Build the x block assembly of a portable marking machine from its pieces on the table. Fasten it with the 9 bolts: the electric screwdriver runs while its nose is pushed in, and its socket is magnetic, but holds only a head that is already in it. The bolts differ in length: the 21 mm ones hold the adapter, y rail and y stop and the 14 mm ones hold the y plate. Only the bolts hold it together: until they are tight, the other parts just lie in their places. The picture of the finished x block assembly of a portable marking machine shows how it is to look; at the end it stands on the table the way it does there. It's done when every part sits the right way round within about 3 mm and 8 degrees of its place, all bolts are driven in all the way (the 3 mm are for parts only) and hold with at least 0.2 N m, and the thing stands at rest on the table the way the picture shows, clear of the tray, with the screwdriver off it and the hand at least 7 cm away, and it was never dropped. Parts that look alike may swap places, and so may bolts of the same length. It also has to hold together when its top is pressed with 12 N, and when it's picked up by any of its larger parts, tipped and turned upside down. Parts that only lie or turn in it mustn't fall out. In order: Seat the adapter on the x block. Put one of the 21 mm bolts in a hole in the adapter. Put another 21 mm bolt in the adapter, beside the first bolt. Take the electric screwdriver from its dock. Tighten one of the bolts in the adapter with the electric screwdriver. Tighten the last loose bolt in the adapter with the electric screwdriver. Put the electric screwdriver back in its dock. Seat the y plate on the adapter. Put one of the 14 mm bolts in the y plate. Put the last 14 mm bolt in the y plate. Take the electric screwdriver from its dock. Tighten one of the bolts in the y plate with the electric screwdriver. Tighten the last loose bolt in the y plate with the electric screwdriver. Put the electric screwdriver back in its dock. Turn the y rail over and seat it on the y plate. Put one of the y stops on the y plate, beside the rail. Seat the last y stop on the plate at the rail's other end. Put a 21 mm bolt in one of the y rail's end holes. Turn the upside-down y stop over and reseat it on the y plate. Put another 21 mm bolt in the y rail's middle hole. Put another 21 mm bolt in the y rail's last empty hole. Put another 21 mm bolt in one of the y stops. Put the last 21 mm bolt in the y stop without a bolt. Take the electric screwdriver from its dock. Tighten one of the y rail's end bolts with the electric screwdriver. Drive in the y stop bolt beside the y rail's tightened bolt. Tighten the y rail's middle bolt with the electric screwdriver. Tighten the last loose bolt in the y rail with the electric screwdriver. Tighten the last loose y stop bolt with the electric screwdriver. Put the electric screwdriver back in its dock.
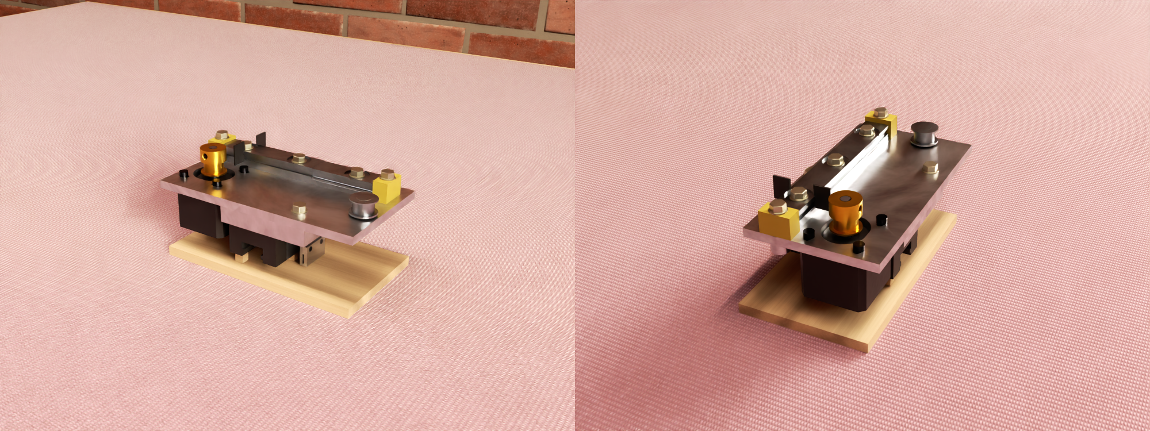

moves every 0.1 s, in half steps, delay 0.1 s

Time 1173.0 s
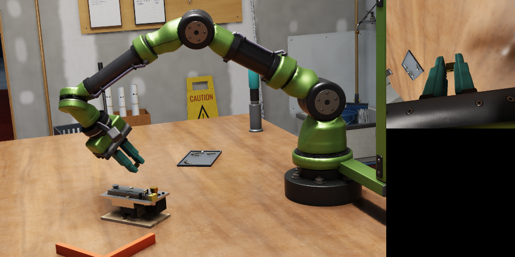C512 R462593597552578536447562442016e501513569

R524510532471436455500
R522510532470438453500
R522510532469440449500
R522510532468444448500
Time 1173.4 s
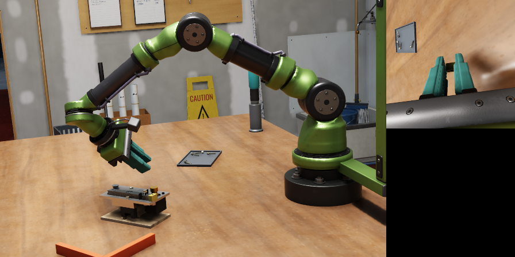C512 R466595604556568547503555417016e500515570

R522512530468446446500
R521514529468450446500
R520516527468456448500
R514520522474464456500
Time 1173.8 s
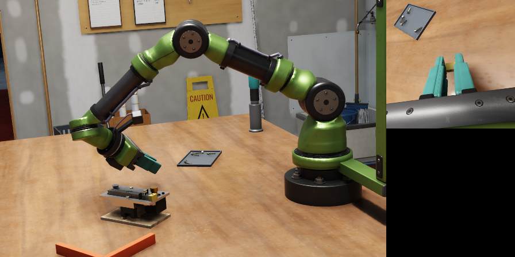C512 R471598610562557555551524418016e498518572

R510524516480472467500
R506526511486484479500
R502526506494492489500
R501520502
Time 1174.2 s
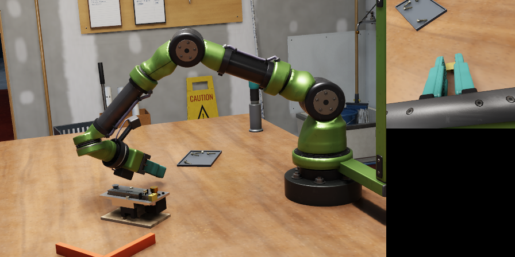C512 R473603613564550558568500426016e496523572

R500512500
R500506500498500501500
hold
hold
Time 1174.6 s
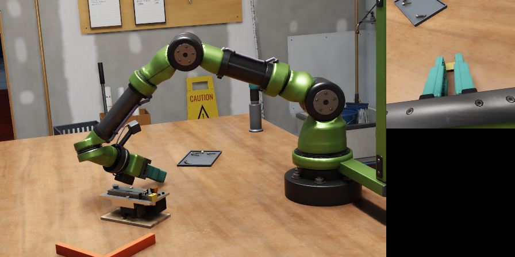C512 R473606613563550559568499427016e495525573

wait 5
R500502500
R500504500
R500506500
R500506500e498504507
